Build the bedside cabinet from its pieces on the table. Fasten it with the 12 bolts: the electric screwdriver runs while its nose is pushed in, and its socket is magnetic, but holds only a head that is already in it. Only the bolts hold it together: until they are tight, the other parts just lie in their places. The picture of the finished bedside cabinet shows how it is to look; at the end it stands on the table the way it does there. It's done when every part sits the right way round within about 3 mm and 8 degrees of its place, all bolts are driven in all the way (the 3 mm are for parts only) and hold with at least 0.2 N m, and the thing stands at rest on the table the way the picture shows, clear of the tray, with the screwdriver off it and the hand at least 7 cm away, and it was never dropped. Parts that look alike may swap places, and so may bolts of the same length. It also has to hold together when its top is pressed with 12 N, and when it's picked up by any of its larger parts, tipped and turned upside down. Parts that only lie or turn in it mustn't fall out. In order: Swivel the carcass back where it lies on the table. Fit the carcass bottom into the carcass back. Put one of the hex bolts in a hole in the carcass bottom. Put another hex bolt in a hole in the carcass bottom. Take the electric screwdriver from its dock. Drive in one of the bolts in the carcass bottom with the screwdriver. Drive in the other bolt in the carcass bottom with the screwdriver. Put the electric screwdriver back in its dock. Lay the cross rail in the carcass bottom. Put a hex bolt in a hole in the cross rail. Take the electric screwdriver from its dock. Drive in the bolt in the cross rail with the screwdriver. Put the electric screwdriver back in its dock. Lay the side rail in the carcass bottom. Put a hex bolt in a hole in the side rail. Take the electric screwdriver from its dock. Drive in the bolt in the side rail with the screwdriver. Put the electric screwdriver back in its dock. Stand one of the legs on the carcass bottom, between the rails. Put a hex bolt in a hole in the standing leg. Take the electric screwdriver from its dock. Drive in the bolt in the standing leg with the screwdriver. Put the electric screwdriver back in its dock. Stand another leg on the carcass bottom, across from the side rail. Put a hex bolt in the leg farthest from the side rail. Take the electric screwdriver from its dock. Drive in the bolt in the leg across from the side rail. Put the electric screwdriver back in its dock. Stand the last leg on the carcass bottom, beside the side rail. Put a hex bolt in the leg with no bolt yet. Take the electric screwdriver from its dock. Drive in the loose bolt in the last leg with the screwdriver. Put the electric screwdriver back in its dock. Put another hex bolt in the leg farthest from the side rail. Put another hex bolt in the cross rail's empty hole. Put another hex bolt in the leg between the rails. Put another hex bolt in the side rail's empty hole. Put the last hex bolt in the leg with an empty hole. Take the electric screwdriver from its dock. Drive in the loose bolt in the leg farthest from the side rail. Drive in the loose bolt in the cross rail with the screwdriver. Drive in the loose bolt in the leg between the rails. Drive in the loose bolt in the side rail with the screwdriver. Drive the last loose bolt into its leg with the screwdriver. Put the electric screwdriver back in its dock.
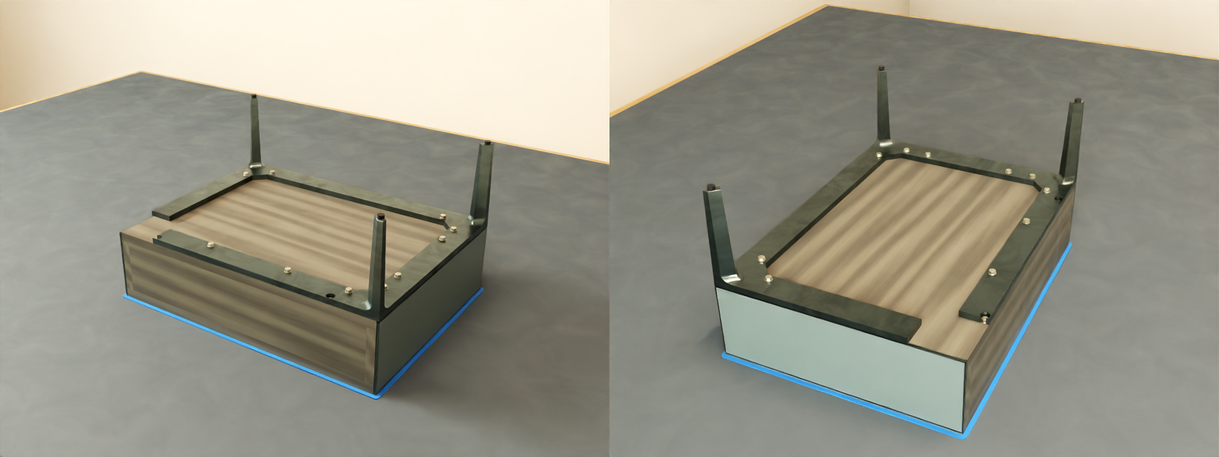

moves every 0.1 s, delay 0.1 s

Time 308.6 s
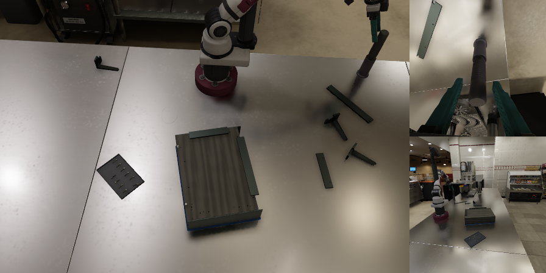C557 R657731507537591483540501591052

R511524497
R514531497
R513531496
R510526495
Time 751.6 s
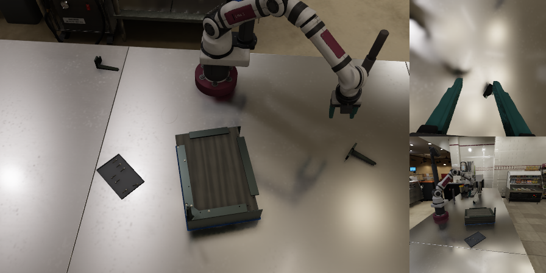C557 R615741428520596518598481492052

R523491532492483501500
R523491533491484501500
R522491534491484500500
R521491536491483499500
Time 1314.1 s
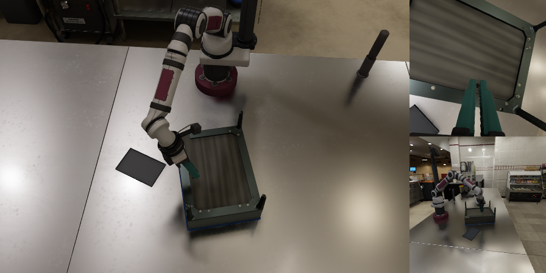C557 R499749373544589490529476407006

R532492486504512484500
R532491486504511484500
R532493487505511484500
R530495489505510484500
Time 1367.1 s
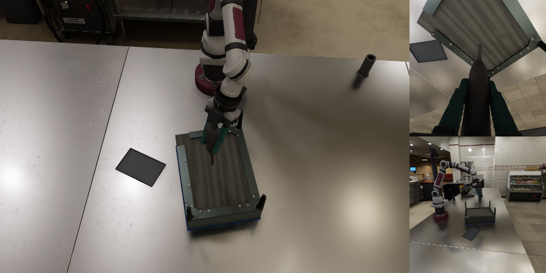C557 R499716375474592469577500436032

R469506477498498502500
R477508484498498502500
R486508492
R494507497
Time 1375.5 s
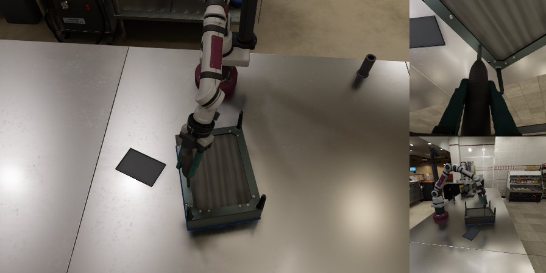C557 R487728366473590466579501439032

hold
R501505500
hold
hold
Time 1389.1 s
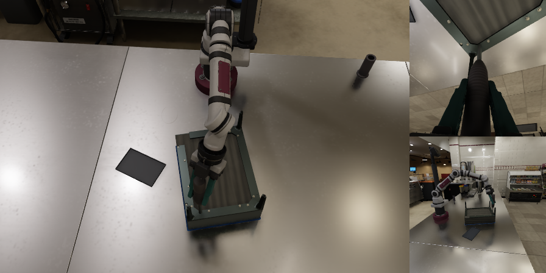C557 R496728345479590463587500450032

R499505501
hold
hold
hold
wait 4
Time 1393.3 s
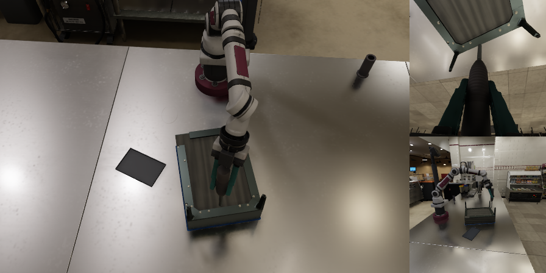C557 R514717347484590460593500464032

R527504506500493500500
R519507505500495500500
R510508503
R504507501
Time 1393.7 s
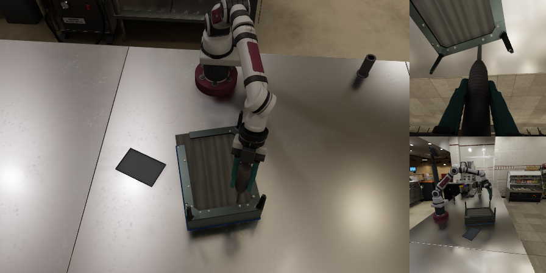C557 R526719349489590458597501475032

hold
hold
hold
hold
hold
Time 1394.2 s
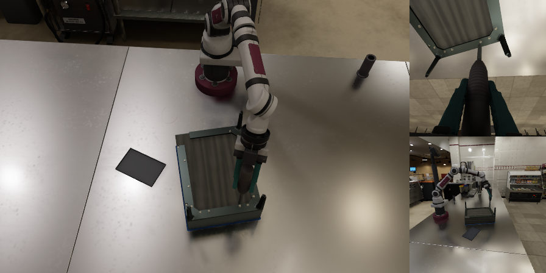C557 R526720349489590458597501475032

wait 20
R500500500
R500504500
R501507501
R501508501
R500508500
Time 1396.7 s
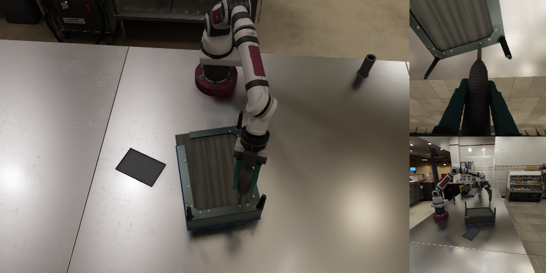C557 R527723349489590458597501475032

R500507500
R500505501
R500503501
R500502500
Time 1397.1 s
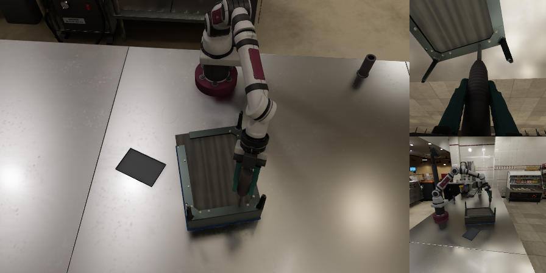C557 R526725349489590458597501475032

R500503500
R500504500
hold
R500504500
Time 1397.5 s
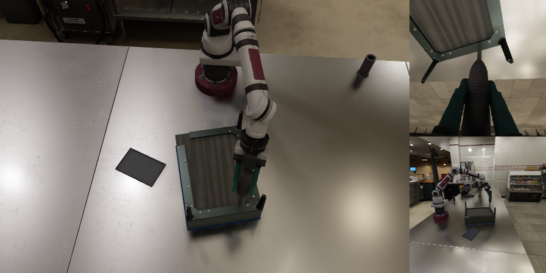C557 R526726349489590458597501475032

hold
hold
R499504500501500500500
hold
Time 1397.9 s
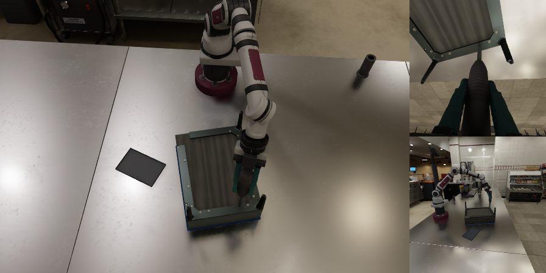C557 R527726349489590458597500476032

R500504500
hold
R500504501
hold
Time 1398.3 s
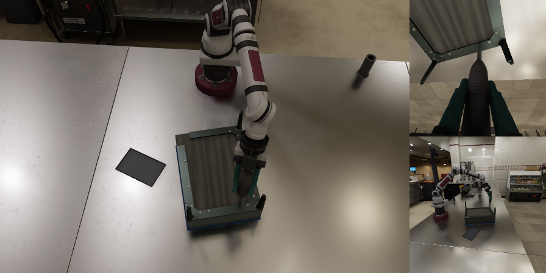C557 R527727349489590459597501476032

R500504501
R500504500
R500505500
hold
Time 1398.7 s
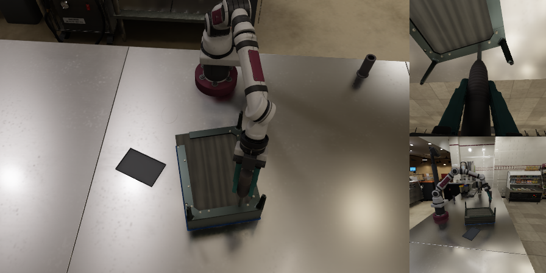C557 R527727349489590458597500476032

hold
R500504501
R500505501
hold
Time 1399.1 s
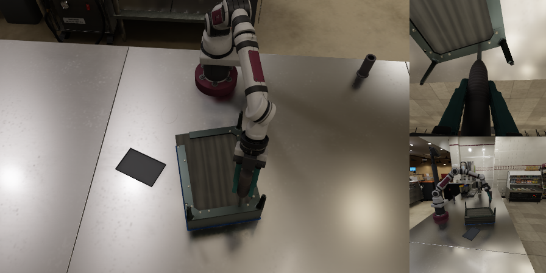C557 R527727349489590458597501476032

hold
R499505500
hold
hold
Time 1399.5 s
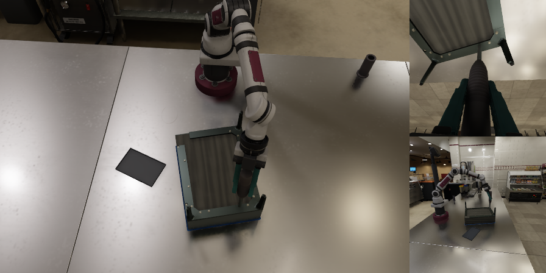C557 R526727349489590458597500476032

hold
R500505501
hold
R500505501
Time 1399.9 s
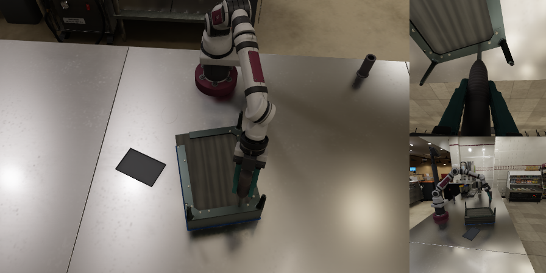C557 R527728349489590458597501476032

hold
R500505500
hold
hold
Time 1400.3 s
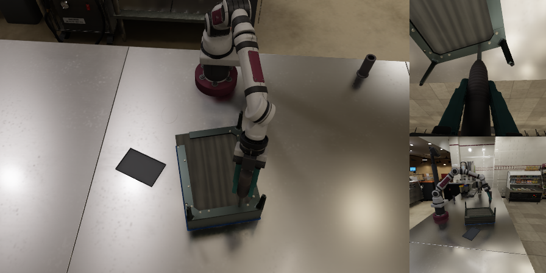C557 R527728349489590459597501476032

hold
hold
R500505501
hold
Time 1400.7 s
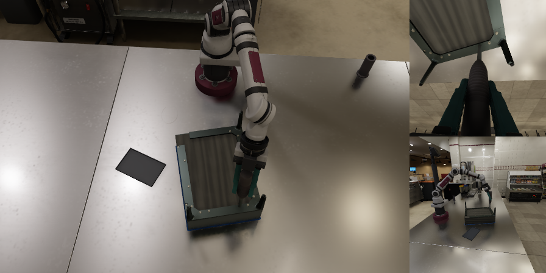C557 R527728349489590458597501476032

R500505500
R500505500
hold
hold
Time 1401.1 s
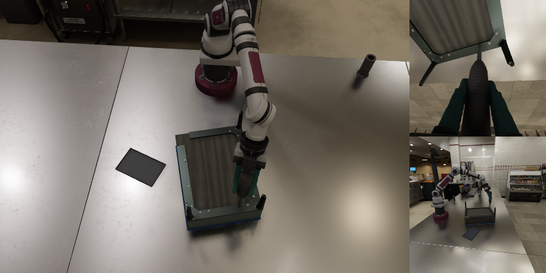C557 R527728349489590459597501476032

hold
hold
hold
R500505501
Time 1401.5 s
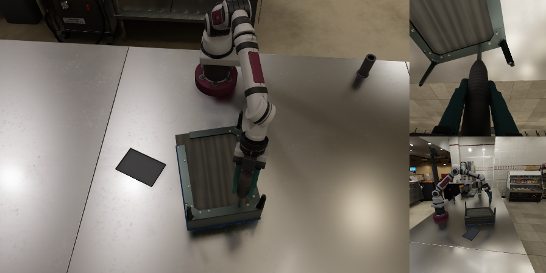C557 R527728349489590458597501476032

hold
hold
R500505500
hold
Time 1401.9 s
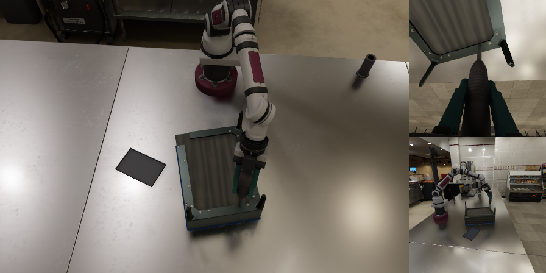C557 R527728349489590458597501476032

hold
hold
R500505500
R500505500
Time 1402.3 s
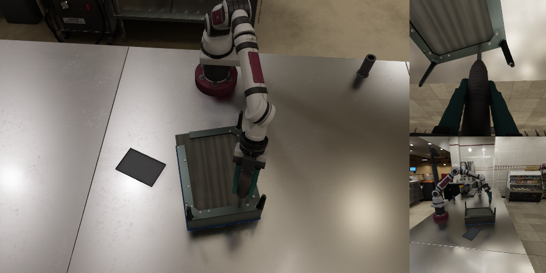C557 R527728349489590459597501476032

hold
hold
hold
hold
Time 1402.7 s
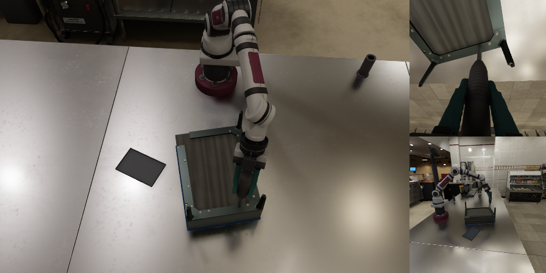C557 R527728349489590459597501476032

R500506501
hold
R500505500
hold
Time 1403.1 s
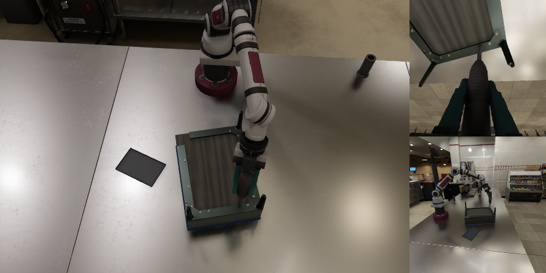C557 R527728349489590458597501476032

hold
hold
hold
hold
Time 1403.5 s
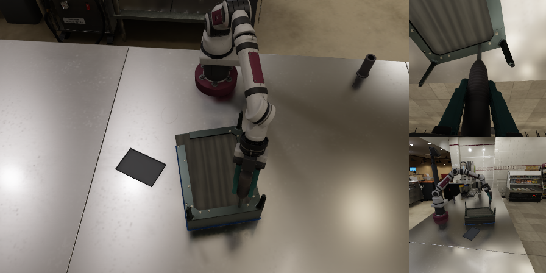C557 R527728349489590459597501476032

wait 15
R500504501
R500501501
R500495501
R500488501
R504482504500498500500
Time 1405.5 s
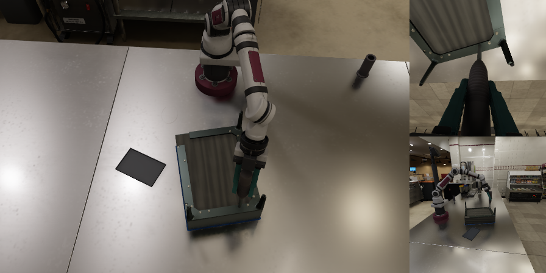C557 R527727349489590458597501476032

R510476508500496500500
R515479510500494500500
R518485512501493500500
R518493512501493500500
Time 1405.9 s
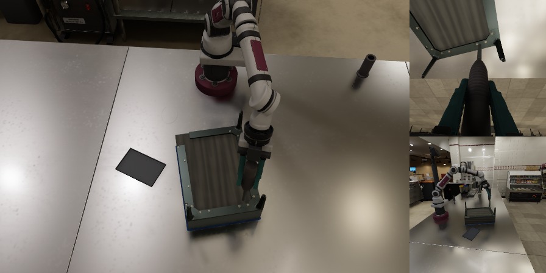C557 R530720352491590458598501480032

R516500511500494500500
R512504508500496499500
R507506504
R502504500
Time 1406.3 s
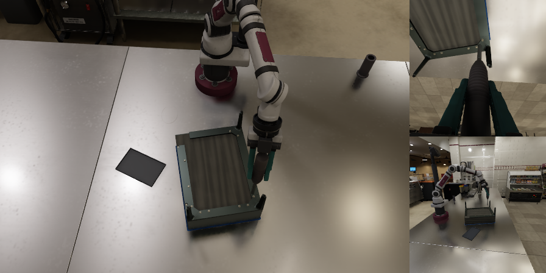C557 R537719356495590458599501489032

R500502500
hold
hold
R500499500
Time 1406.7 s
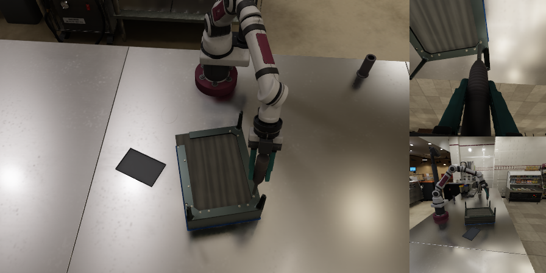C557 R537720356495591458599500489032

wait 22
R501501500
R501505500
R501508500
R501509500
R501508500
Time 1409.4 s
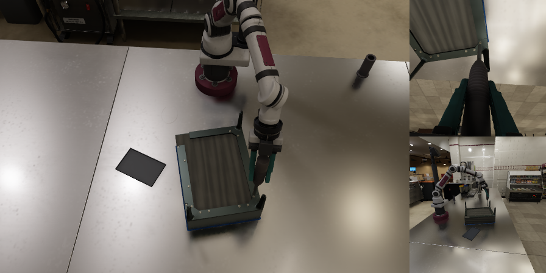C557 R538723356495591458599500489032

R500506500
R500504500
R500503500
R500503500
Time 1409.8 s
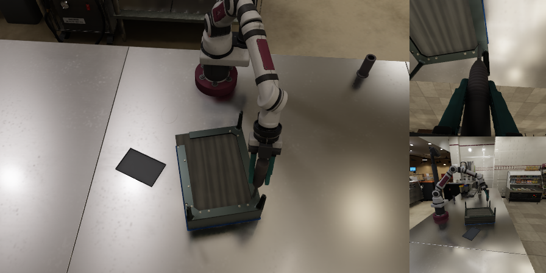C557 R538725356495591458599500489032

R500504500
hold
R500503500
R500504500
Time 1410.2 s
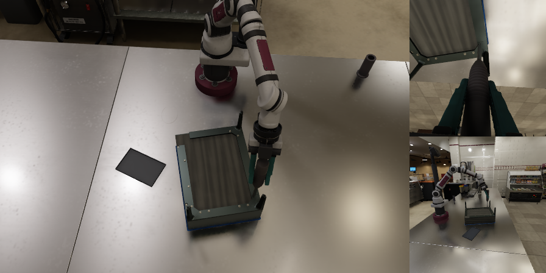C557 R538726356495591458599500489032

hold
R500503500
R500504500
hold
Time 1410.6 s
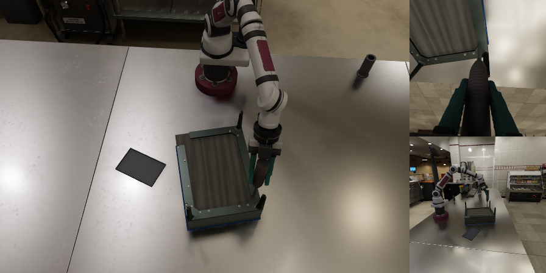C557 R538726356495591458599500489032

hold
R500504500
hold
hold
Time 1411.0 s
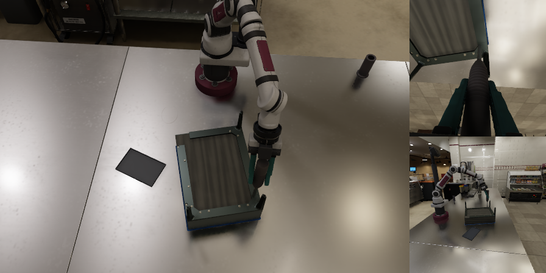C557 R538727356495591458599500489032

hold
R500504499
hold
hold
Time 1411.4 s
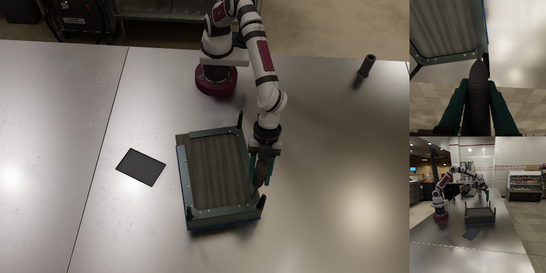C557 R538727356495591458599500489032

R500504500
hold
hold
hold
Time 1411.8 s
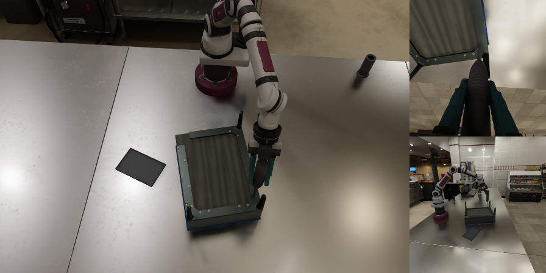C557 R538727356495591458599500489032

R500504500
R500504500
hold
R500504499
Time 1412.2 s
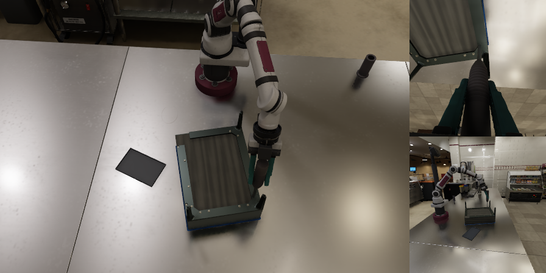C557 R538727356495591458599500489032

hold
hold
hold
R500504500
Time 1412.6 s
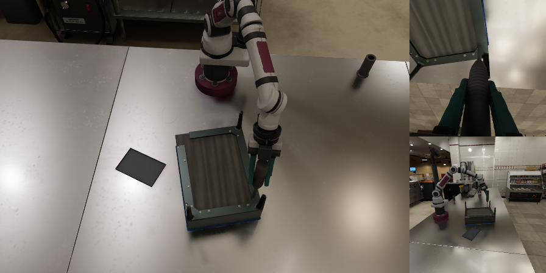C557 R538728356495591458599500489032

hold
hold
R500504499
hold
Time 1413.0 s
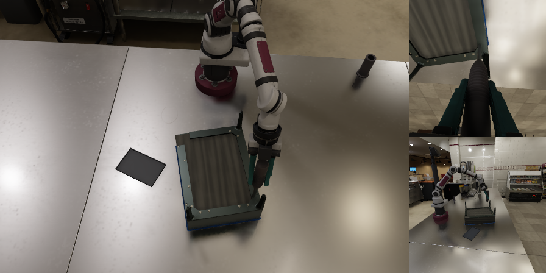C557 R538728356495591458599500489032

hold
R500504500
hold
R500504500
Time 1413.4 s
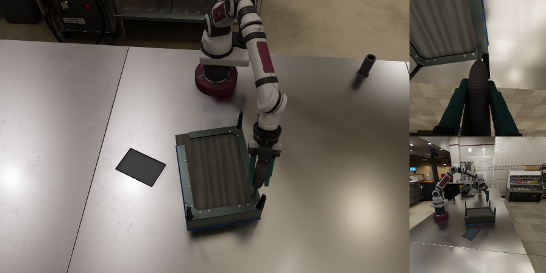C557 R538728356495591458599500489032

hold
hold
R500504499
hold
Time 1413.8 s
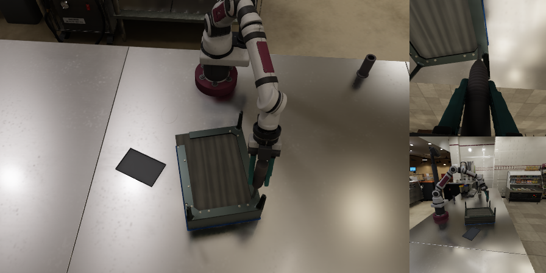C557 R538728356495591458599500489032

hold
R500504500
hold
hold
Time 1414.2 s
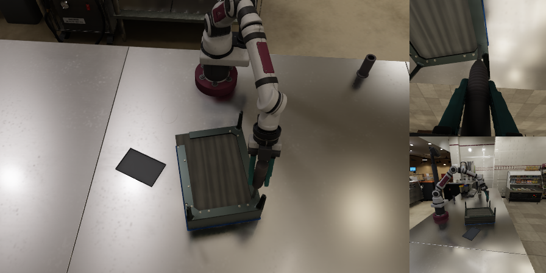C557 R538728356495591458599500489032

R500504499
hold
hold
R500505500
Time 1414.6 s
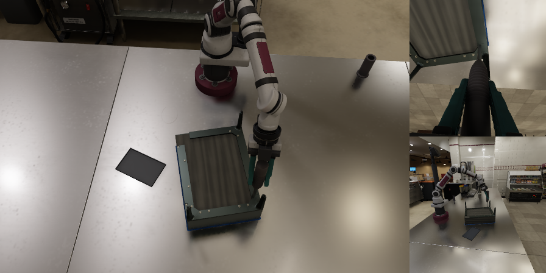C557 R538728356495591458599500489032

R500504500
hold
R500504499500500500500
hold
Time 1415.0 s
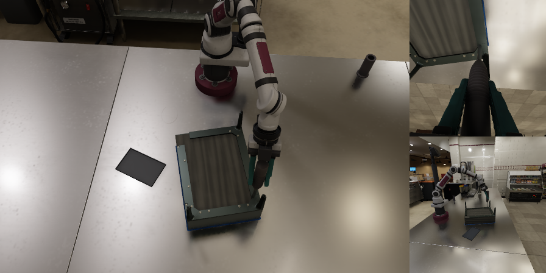C557 R538728356496591458599500490032

R500505500
hold
R500504500
hold
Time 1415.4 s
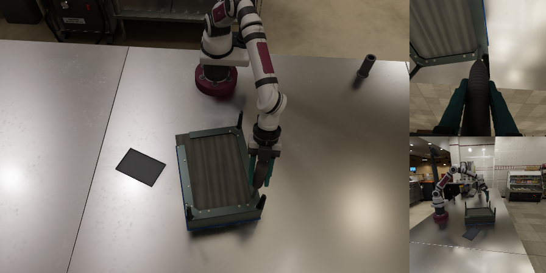C557 R538729356495591458599500490032

hold
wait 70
R499503500
R499500500
R500495500
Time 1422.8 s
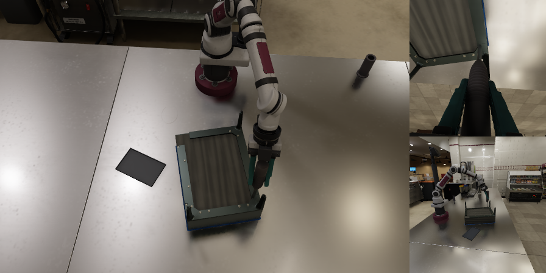C557 R538728356496591458599500490032

R501489501
R505483502500498500500
R514480504500496500500
R524483505501493500500
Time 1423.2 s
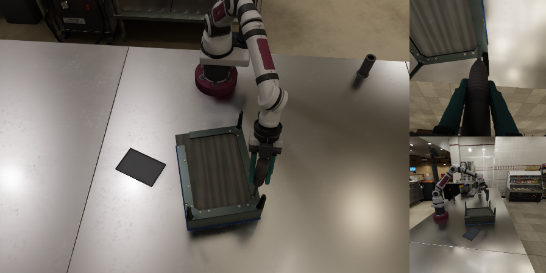C557 R539724357496591458600500491032

R535488508501490500500
R543492510501487500500
R550495511500485500500
R554497513501484500500
